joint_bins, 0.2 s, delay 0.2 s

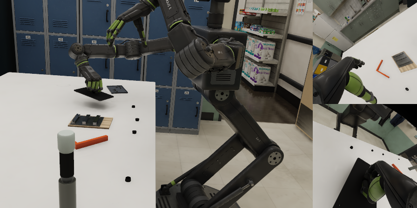R joints 72 25 -65 47 100 -106 -111, 526 -199 62, 0 0 -100, -71 71 0, 0, tips 17 39 106, 18 57 108, 6 45 63, -10 43 56, -22 42 51. L joints 92 49 -43 117 77 -116 55, 423 230 369, 0 0 -100, -100 0 0, 96, tips 15 12 123, 21 -106 124, 4 -106 125, -13 -107 122, -28 -104 102. Torso joints 346. Base. Camera 553 1269 507, -22 -92 -31, -98 21 7

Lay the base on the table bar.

123 136 131 146 130 147 163 0 128 128 128 128 128 128 128 128 128 128 128 128 128 128 128 126 129 128 130 127 129 128 255 128 128 128 128 128 128 128 128 128 128 128 128 128 128 128 131 128 128 128
